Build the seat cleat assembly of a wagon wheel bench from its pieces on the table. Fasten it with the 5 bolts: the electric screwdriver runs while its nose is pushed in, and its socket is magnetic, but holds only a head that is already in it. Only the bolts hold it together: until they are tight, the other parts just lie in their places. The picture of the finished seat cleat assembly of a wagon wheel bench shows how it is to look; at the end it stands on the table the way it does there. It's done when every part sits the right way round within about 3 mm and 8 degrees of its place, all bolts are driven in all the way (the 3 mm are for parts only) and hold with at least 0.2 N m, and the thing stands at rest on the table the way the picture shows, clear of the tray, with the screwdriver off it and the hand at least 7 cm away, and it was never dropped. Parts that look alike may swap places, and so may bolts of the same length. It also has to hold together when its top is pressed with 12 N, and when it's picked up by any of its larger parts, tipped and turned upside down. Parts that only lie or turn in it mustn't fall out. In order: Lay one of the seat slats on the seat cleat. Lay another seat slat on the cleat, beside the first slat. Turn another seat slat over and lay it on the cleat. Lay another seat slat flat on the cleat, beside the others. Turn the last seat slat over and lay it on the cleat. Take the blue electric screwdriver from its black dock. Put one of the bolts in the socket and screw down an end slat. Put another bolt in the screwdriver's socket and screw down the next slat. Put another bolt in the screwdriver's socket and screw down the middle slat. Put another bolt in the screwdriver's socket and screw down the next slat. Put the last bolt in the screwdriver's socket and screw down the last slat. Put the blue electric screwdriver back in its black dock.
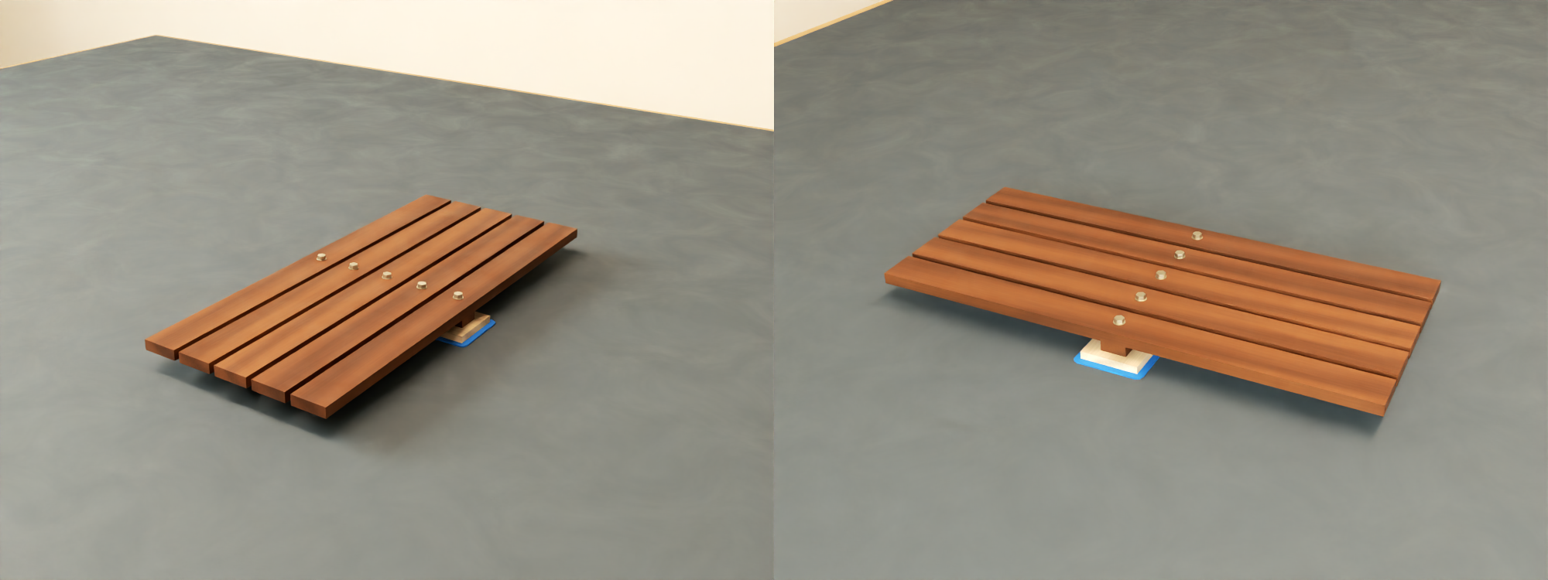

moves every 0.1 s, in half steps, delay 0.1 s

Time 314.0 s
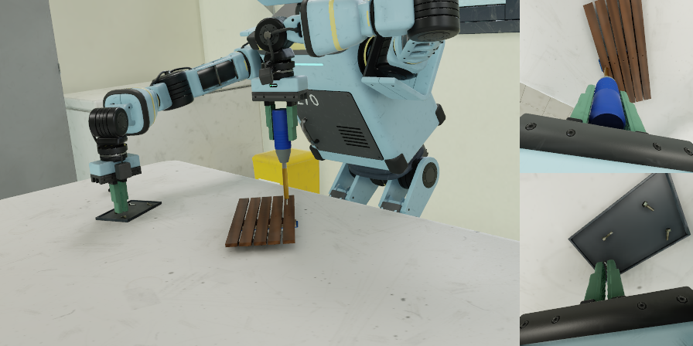C515 R405618615500600501572499569006e434556686 L504575579499600499415500553036e578516556

L504508498
L503508500
L502510501
L500510500
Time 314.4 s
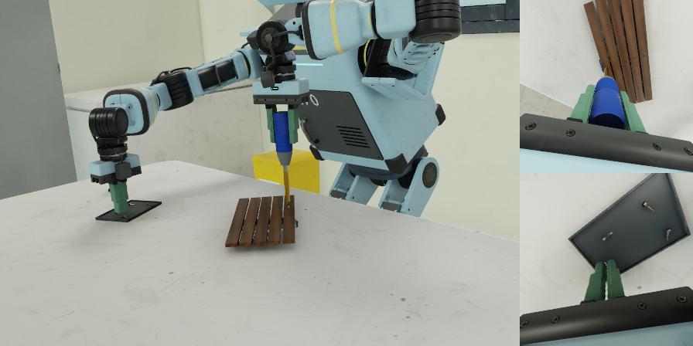C515 R405618615500600501572499569006e434556686 L505577579499600499415500553036e579517555

L500508500
L500508500
L500508500
L500506500
